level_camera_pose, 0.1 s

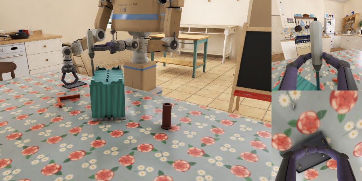R -461 479 1484, 0 100 0, -97 0 -22, 0, tips 0 -8 129, 0 6 130. L -219 172 1121, -82 -1 -57, -57 0 82, 23, tips 0 21 146, 0 -19 146. Base. Camera 494, 0 33 94, 100 1 0
R385620621500600500403500478000t500500500i500500500 L445543530418499443443500582023t500500500i500500500 B500500500

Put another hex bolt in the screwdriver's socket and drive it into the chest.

Rt500504497i500493497 L447544532418497443443502582008t500472487i500538479
